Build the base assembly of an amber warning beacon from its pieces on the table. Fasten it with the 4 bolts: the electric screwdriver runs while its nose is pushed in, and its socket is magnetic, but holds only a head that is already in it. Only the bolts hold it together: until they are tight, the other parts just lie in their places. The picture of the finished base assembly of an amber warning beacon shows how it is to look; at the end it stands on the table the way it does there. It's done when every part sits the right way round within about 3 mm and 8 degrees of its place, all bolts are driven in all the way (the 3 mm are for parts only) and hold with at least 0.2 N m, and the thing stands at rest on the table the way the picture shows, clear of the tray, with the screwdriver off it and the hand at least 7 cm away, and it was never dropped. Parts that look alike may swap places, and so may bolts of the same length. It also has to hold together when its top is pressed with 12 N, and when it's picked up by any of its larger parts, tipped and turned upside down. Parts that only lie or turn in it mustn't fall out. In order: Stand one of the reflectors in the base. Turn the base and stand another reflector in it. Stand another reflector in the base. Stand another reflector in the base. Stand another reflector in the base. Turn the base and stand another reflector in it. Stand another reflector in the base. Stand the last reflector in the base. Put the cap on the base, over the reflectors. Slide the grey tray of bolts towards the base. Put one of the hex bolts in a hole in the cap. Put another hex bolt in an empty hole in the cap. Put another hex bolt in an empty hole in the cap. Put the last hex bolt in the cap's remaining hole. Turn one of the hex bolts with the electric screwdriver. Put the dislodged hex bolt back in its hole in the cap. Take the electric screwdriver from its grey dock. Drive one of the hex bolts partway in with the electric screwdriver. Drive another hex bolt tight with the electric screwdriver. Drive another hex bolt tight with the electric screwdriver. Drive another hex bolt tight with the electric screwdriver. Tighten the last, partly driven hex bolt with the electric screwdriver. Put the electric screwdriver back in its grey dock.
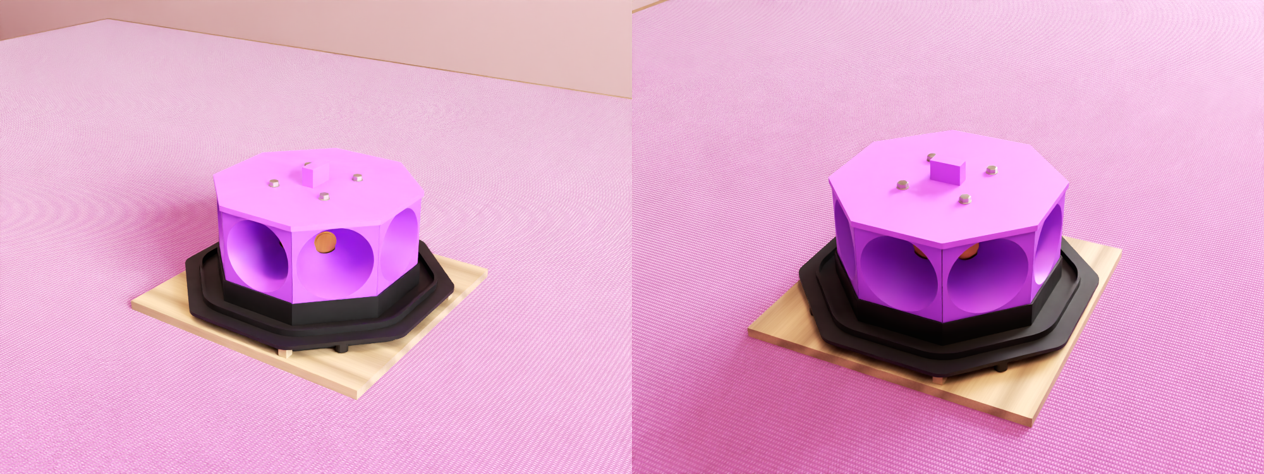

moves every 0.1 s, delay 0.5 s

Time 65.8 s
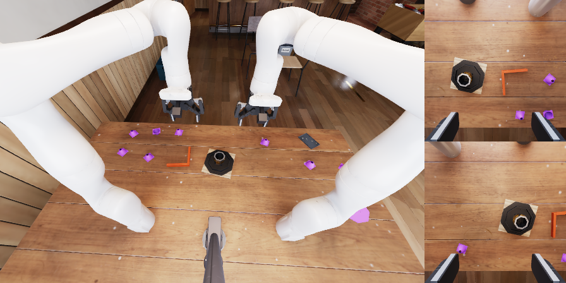C552 R539607359500600500400500505085e584525295 L474604363500600500400500505085e422525304

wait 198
R500500500500500500494
R500502501500503501500 L499503503500497500500
R499504503500506503479 L496508507500494500493
R499507507500513506500 L492518515500487500500
R498511510499519509476 L489526522500480500489
R498514511498524511500 L487532527500476500500
R498515512497526512477 L486534529500474500495
R498515513496527512500 L485535530500472500500
R498516514495527513496 L485537531501472500500
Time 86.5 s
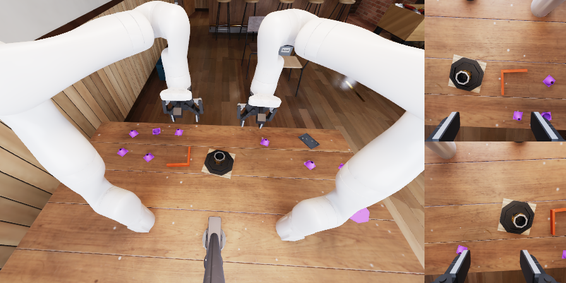C552 R538608360497600500401497512061e584525295 L473606365500600500400500499077e422525305

R498517514494527513500 L485537531501472500500
R498517514493526513500 L485536531501473499500
R498517514491526513500 L483536531501473499500
R498516514490526513500 L483535531501472500503
R498516514489525513500 L484535531501472500503
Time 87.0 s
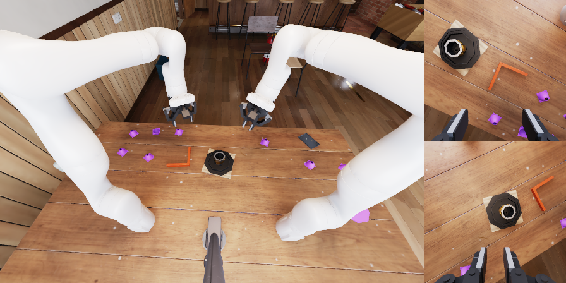C552 R537615367478598501418481554018e585525294 L466623380499600499411499454067e425527315

R497516513489524514500 L485536531501473500503
R497516513488524514500 L484537531500473500496
R497516513486523513500 L485536531501472500500
R497516514485522513500 L485535530501472500500
R498516514484522513500 L485535530501473500500
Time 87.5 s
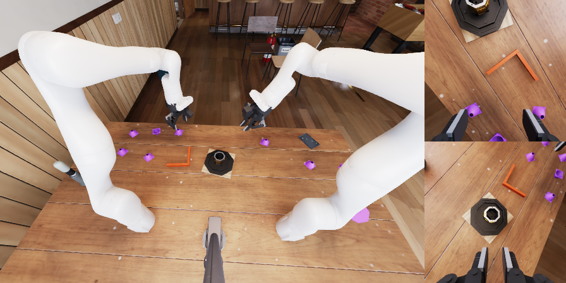C552 R536624374457590501458479588018e586525300 L458643396500600499445499416071e428531329

R497516513483521514500 L484536531501473500500
R498516513482520514500 L485536531501473500500e509524531
R498516514481519513500 L485534529501474500500
R498515514481518513500 L487531526501476500500
R497515513480517514500 L490523519501483500500
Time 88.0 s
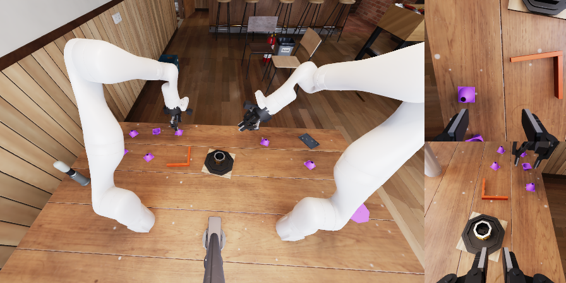C552 R534633381438578503502498600018e589528311 L450662413500600499493499400066e431540347

R498516513479516514500 L495514511501490500500
R498516513478515513500 L498505506501495500500
R498516513478514513500
R498515513477513514500
R498515514476513514500
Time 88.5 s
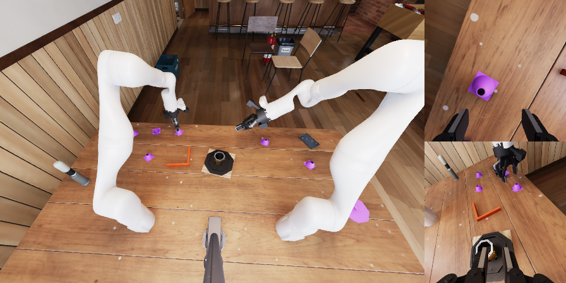C552 R534641389422562504533535588018e595535328 L442680427500600499539499408066e435553363

R498515514476511514500
R498515513476510513500
R498515513476509513500e511536531
R496514512476507513500
R493514510480505511500
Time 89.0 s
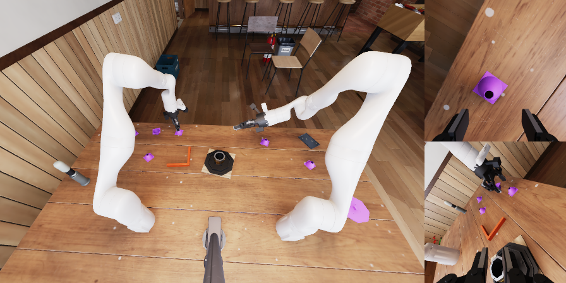C552 R532649396410543504538575554018e603548347 L441682429500600500545500411066e436556366

R487511508486504508500
R481507505492502505500
R479506503496501502500
R484503502
R490502501
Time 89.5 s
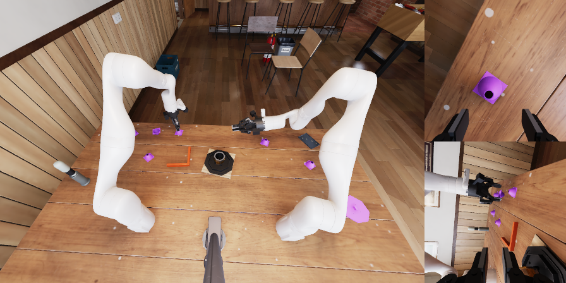C552 R531657402403523505523597510018e610566364 L441682429500600500545500411066e436556366

hold
hold
hold
hold
R500500500
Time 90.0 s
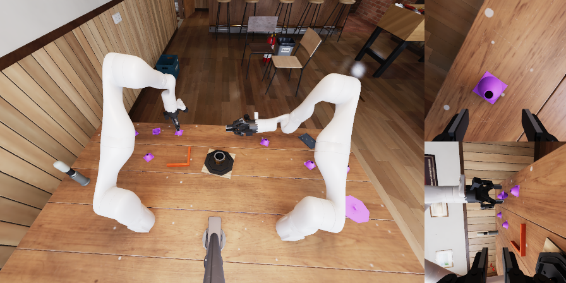C552 R522661405402517505517599499018e608574370 L441682429500600500545500411066e436556366

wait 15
L500501500500501500500
L500502501500503500500
L500504501500506500503
L501506502500510500500
L501508503500515500495
L501510504500518500500
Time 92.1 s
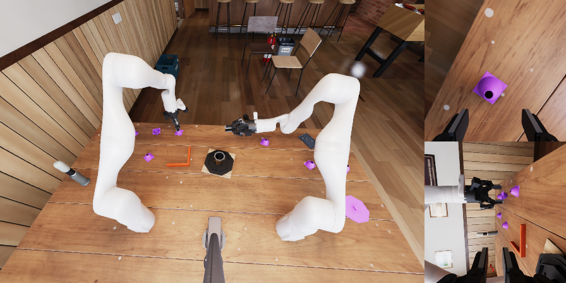C552 R522661405402517505517599499018e608574370 L441682429500600500545500411066e436556366

L501510504500519499491
L502510504500519500500
L500511504500519500500
L502511503500519500500
L500510504500516500500
